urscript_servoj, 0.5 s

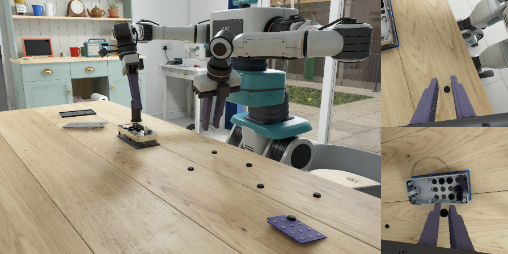R joints 92 27 -91 89 -78 77 -110, 479 -34 871, -6 28 -96, -16 -95 -27, 16. L joints 79 76 -83 124 -75 76 -45, 336 227 848, -9 -38 -92, -100 2 9, 26. Torso joints 285. Base. Camera 849 1120 1112, -43 -86 -26, -89 45 0
servoj([1.6035, 0.4628, -1.5891, 1.5500, -1.3560, 1.3466, -1.9175]) # right
rq_move(222) # right
servoj([1.3775, 1.3203, -1.4433, 2.1686, -1.3100, 1.3188, -0.7835]) # left
rq_move(204) # left
set_torso([0.285])
set_base([0.000, 0.000, 0.0000])

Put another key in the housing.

servoj([1.6030, 0.1872, -1.7304, 1.3907, -1.5089, 1.4140, -1.8443]) # right
rq_move(233) # right
servoj([1.3124, 1.2447, -1.5230, 2.2747, -1.6501, 1.3264, -0.6419]) # left
set_base([0.000, 0.000, -0.0002])
